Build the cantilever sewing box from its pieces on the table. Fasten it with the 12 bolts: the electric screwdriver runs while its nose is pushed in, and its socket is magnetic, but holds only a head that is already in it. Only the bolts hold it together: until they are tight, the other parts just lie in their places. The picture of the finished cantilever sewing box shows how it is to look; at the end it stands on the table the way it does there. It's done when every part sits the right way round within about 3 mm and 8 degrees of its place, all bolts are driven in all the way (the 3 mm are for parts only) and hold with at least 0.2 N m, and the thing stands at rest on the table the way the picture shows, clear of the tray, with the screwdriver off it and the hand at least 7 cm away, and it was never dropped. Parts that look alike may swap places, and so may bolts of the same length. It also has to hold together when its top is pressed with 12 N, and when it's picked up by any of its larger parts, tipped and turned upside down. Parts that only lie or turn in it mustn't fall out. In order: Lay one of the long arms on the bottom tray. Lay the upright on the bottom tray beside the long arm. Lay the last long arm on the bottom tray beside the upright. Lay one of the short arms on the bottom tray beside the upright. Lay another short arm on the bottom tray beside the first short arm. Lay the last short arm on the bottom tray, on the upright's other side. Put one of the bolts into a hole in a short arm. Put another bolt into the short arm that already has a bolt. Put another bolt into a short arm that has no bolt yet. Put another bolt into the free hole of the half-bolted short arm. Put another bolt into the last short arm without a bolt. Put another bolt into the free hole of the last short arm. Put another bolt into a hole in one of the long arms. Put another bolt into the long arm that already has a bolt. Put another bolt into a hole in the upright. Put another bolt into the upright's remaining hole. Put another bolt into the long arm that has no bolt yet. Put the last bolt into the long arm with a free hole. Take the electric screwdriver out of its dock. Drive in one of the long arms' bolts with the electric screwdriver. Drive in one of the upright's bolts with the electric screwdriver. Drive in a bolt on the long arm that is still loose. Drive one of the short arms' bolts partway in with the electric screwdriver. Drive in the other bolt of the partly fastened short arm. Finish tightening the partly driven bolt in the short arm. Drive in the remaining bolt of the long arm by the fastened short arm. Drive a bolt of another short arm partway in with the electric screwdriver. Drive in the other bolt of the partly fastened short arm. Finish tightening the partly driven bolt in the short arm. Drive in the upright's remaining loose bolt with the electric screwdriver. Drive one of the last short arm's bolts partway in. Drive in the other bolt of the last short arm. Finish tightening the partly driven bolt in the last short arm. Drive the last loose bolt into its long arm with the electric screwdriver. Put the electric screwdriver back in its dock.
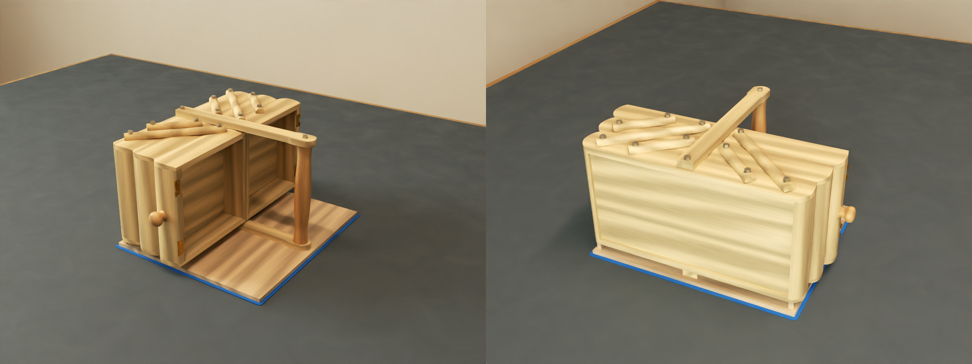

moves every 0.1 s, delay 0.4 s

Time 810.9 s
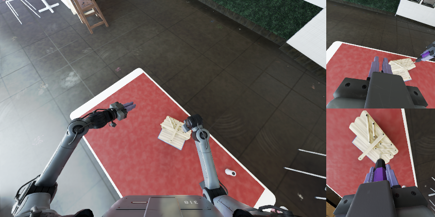C569 R543702285500600501587499550031e560652198 L454659317559552561572500430013e380629207 E500569

hold
hold
hold
hold
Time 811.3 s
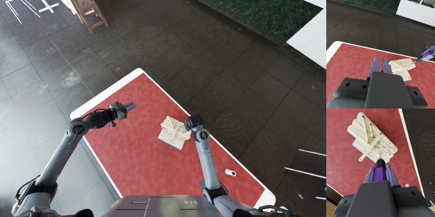C569 R543702285500600501589499545031e560652198 L454659317559552561572500430013e380629207 E500569

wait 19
R500500500500501500500
R501502500499504500500
R502505499499507499500
R502507498500510499500
R502509497500510500500
R501508498500506500500
R500505500
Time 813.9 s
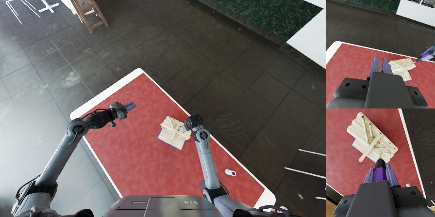C569 R543703285500600500590500543031e560652198 L454659317559552561572500430013e380629207 E500569

R500501500500501500500
hold
R500499500
hold
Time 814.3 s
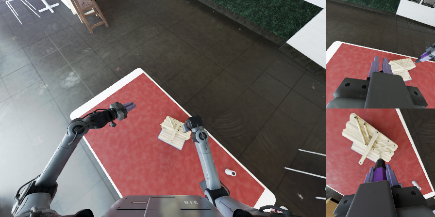C569 R543706284501600500595499531031e562652197 L454659317559552561572500430013e380629207 E500569

hold
hold
hold
hold
hold
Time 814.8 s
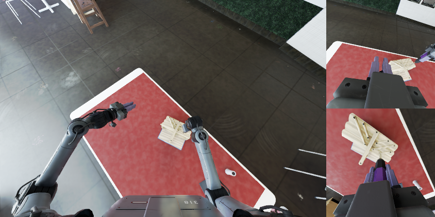C569 R543707284501600500595499530031e562652197 L454659317559552561572500430013e380629207 E500569

R500500500
R500501500
R500502500
R500501501
R500501501
R500501501
R500501500
R500501500
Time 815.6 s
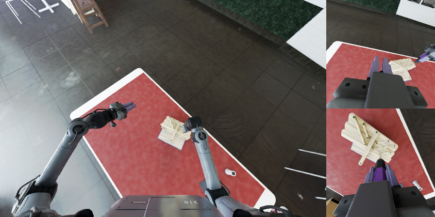C569 R543708284501600500595499530031e562652197 L454659317559552561572500430013e380629207 E500569

R500501500
R500501500
hold
hold
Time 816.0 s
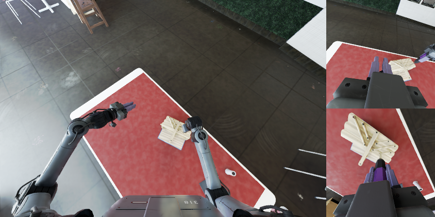C569 R543709285501600500595499530031e562652198 L454659317559552561572500430013e380629207 E500569

hold
hold
hold
hold
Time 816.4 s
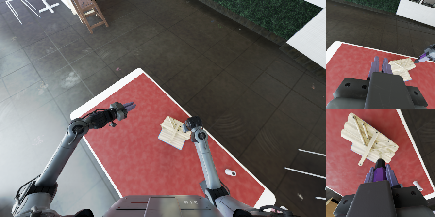C568 R542708287501600500596499528031e559652200 L453658320560552560570500429013e377628212 E500569

hold
hold
hold
hold
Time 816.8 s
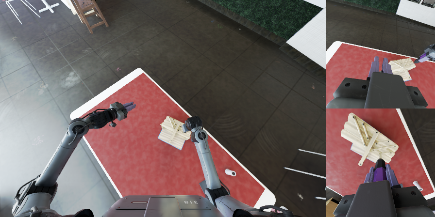C569 R543709285501600500595499530031e562652198 L454659317559552561572500430013e380629207 E500569

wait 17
R500500499
hold
R500500499
R500500499
hold
hold
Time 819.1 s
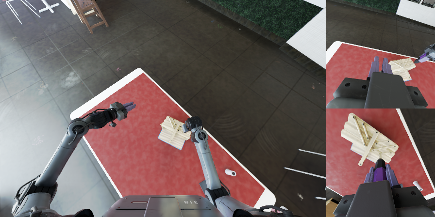C569 R543709285501600500595499530031e562652197 L454659317559552561572500430013e380629207 E500569

hold
hold
hold
hold
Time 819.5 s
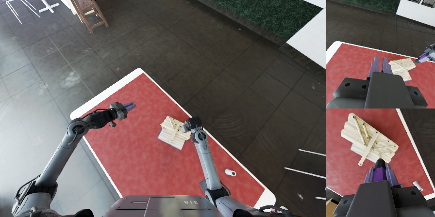C569 R543709284501600500595499530031e562652197 L454659317559552561572500430013e380629207 E500569

hold
hold
hold
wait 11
R500501499
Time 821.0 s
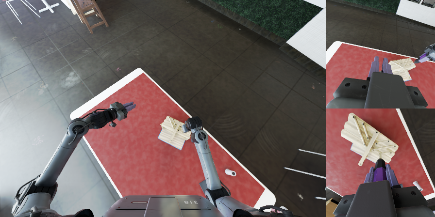C569 R543709284501600500595499530031e562652197 L454659317559552561572500430013e380629207 E500569

R500502498
R500503498
R500503498
R500503498
R500503497
R500504497
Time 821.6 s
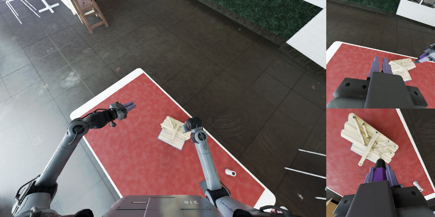C568 R542708287501600501596499528031e560652199 L453658320560552560570500429013e377628212 E500569

hold
hold
hold
R500504498
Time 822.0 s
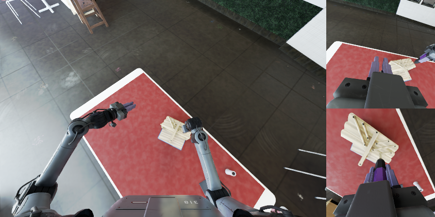C568 R542709286501600501596499528031e560652198 L453658320560552560570500429013e377628212 E500569

hold
hold
hold
hold
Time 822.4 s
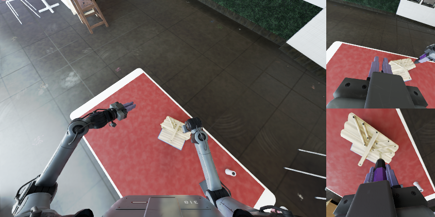C568 R542709286501600501596499528031e560652198 L453658320560552560570500429013e377628212 E500569

hold
R500504497
hold
hold
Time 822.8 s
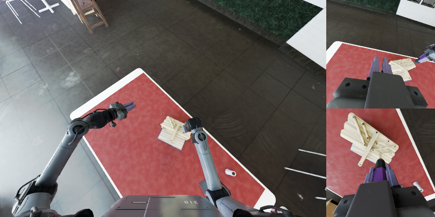C568 R542709286501600501596499528031e560652198 L453658320560552560570500429013e377628212 E500569

hold
hold
hold
hold
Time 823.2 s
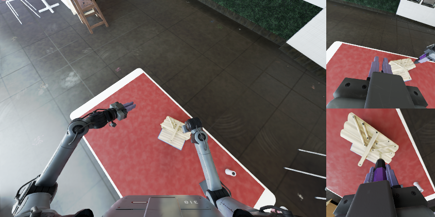C568 R542709286501600501596499528031e560652198 L453658320560552560570500429013e377628212 E500569

hold
hold
hold
hold
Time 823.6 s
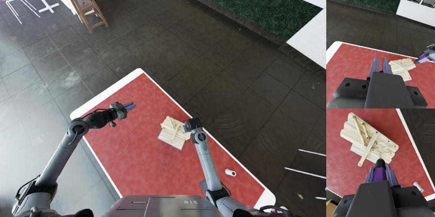C568 R542709286501600501596499528031e560652198 L453658320560552560570500429013e377628212 E500569

hold
hold
hold
hold
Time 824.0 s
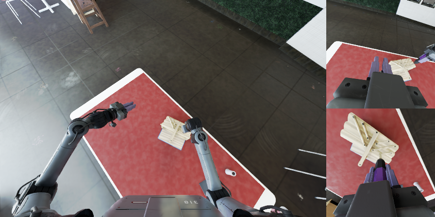C568 R542709286501600501596499528031e560652198 L453658320560552560570500429013e377628212 E500569

hold
hold
hold
hold
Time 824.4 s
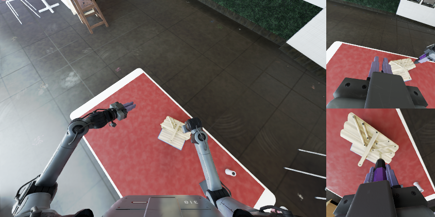C568 R542709286501600501596499528031e560652198 L453658320560552560570500429013e377628212 E500569

hold
hold
hold
hold
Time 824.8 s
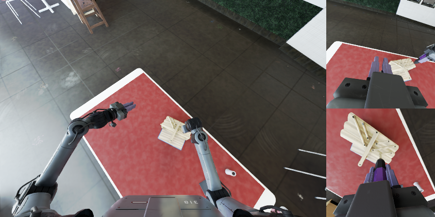C568 R542710286501600502596499528031e560652198 L453658320560552560570500429013e377628212 E500569

hold
hold
hold
hold
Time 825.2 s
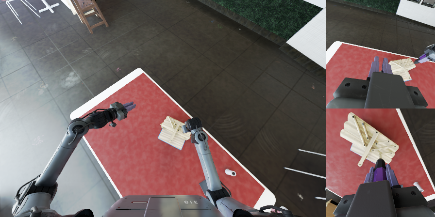C568 R542710286501600502596499528031e560652198 L453658320560552560570500429013e377628212 E500569

R500499498
R500496499
R504491501
R509484504
R517482509
R524485511
R524489510
R519493508499500500500
